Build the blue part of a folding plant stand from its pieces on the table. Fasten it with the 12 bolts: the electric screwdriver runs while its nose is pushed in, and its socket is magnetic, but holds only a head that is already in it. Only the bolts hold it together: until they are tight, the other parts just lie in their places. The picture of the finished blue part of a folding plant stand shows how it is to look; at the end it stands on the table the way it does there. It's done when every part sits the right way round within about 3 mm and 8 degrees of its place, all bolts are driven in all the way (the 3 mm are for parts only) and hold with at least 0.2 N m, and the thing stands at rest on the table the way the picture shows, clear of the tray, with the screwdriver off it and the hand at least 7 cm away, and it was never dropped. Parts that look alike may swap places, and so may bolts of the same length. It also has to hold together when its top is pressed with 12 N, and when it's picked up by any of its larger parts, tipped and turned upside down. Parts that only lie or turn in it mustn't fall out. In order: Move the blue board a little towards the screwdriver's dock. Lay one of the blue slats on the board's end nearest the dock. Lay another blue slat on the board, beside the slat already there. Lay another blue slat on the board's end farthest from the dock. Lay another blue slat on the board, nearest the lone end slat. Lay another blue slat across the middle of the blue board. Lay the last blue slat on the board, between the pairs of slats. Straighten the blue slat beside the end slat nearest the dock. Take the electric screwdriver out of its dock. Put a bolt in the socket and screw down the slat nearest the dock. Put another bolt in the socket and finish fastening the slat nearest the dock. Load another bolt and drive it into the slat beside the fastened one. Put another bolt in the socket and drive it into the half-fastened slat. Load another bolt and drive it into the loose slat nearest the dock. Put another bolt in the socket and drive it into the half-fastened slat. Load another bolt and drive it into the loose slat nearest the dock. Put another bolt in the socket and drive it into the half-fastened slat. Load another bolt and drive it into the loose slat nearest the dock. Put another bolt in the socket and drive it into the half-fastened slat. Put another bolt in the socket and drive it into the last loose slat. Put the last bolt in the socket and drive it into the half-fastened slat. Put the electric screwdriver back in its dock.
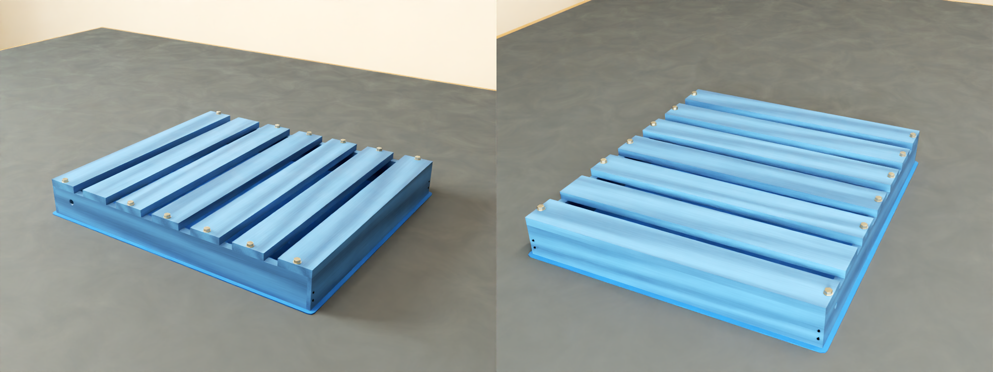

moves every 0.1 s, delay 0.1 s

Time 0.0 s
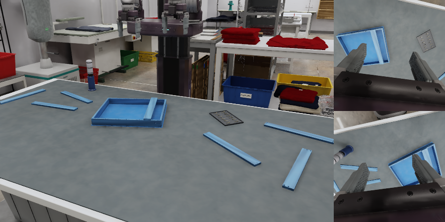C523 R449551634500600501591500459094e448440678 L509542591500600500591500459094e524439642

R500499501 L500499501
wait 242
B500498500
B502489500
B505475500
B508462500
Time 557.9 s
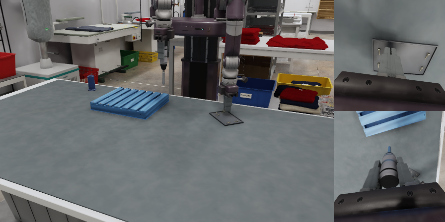C523 R495565563498600500548501588033e494459613 L570627557500600500526500403002e570499562

hold
hold
hold
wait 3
L498498501499500501500
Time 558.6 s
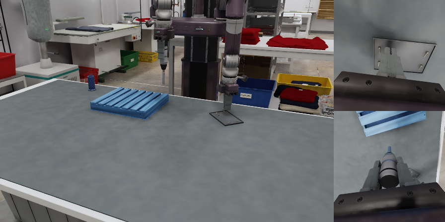C523 R495565563498600500548501588033e494459613 L570626557500600500526500403002e570499562

L495497501496500501500
L490496500492501501500
L484495499488502502500
L478493499484503504500
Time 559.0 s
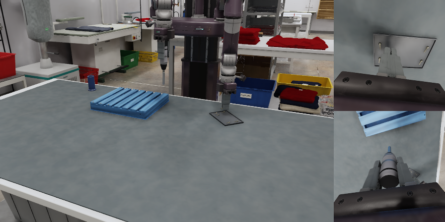C523 R495565563498600500548501588033e494459613 L566625556498599489524490404002e567498563

L472491499480503507500
L468490498479502511500
L467489499480501515500
L467488499482500518500
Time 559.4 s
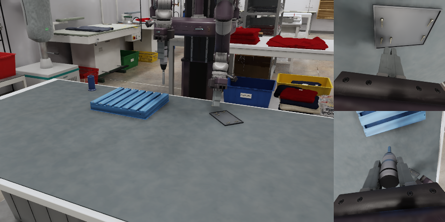C523 R495565563498600500548501588033e494459613 L552620555483590461526466410002e559500566

L468488500484499521500
R500498501500499499500 L470489500486499523500e499524499
R500497501500497499500 L470489501489498524500
R501495501500493500500 L471488502492498526500
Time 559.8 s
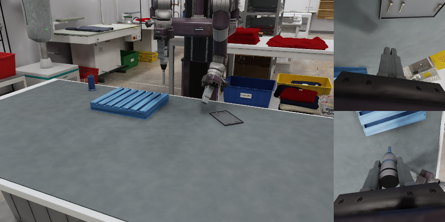C523 R495565563499600500546500589033e494459613 L539616555458571443541459418002e557510566

R503494501499488500500 L472488502493499526500
R509494500499484500500 L474489503495500527500
R516495498500482500500 L475488503497500527500
R525496495500481500500 L476488503498501526500
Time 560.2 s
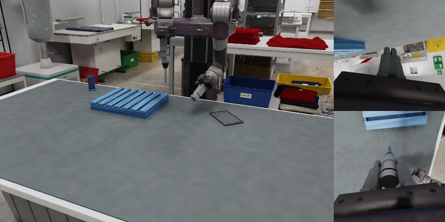C523 R499563562499600500524500597033e496459614 L527610556436546438556473422002e558520568

R533499493500482500500 L476489503500502526500
R535501493500485500500 L479490503501502524500
R532503493499488500500 L484492503501502520500
R525505495499491500500 L489494503500502515500
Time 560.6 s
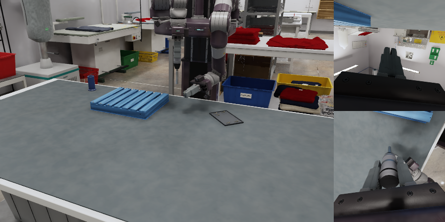C523 R514564558498600500501500600033e504463612 L518606556423521440560495420002e557529571

R516505497500494499500 L493496502500501509500
R509504498500497499500 L495498502501501505500
R503503500
hold
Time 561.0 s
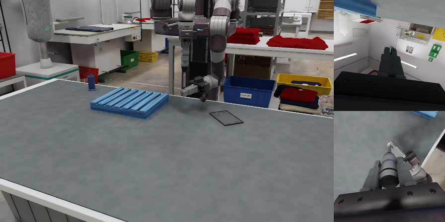C523 R519567557499600500495500600033e507466610 L516606557420514442559501419002e557532572

hold
hold
R499499501500499500500
hold
hold
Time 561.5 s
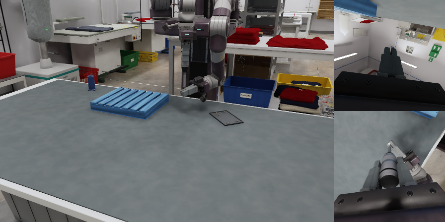C523 R519567557499600500494500600033e507466610 L516606557420514442559501419002e557532572

R500498502
hold
hold
hold
hold
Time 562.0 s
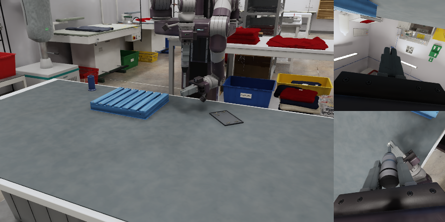C523 R519567557499600500494500600033e507466610 L516606557420514442559501419002e557532572

R499498501
R497499501
R495501502
R494502502
R494502501
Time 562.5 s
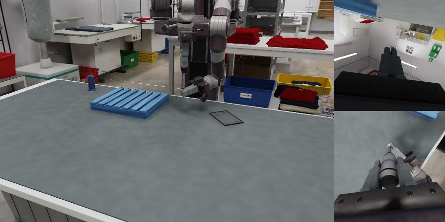C523 R517568557499600500494500600033e506466610 L516606557420514442559501419002e557532572

R496502502
R498502502 L500498501
R499501502
R499500502
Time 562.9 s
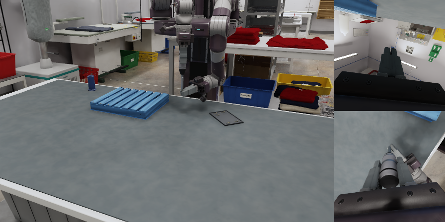C523 R516569557499600500494500600033e506467609 L516606557420515442559501419002e557532571

hold
R499500502
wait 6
R500499502500507500500
R500499502500516500500
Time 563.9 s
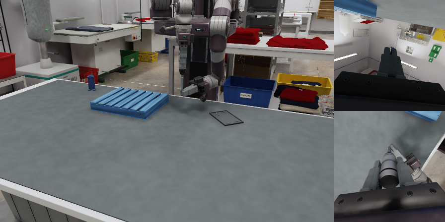C523 R516569557499600499498501600033e506467609 L516606557420515442559501419002e557532571

R500499502500520500500
R499499502500521500500
R499499501500521500500
R499499501500521500500
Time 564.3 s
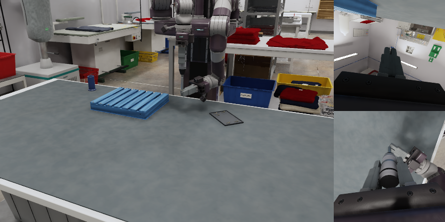C523 R516569557499600499530501595033e506467609 L516606557420514442559501419001e557532571

R500499502500521500500
R500498502500521500500
R500498501501521500500
R499498501501521500500
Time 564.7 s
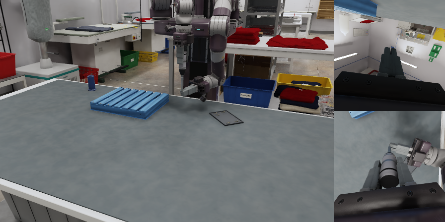C523 R516570557499600500559501580033e506467609 L516605557420514442559501419002e557532571

R499498502500521500500
R499497502500521500500
R500497502500521500500
R500498502500521500500
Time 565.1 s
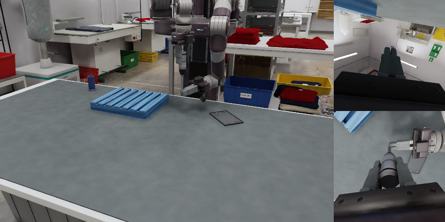C523 R516570557499600500582501557033e506467609 L516605557420514442559501419001e557532571

R500498502500521500500
R499497501500521500500
R499497501501511500500
R499498502501497500500
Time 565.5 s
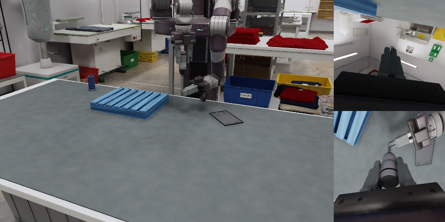C523 R516570557499600501594500533033e506468609 L516605557420514442559501419001e557532571

R499498502500493500500
R499497502500496500500
hold
hold
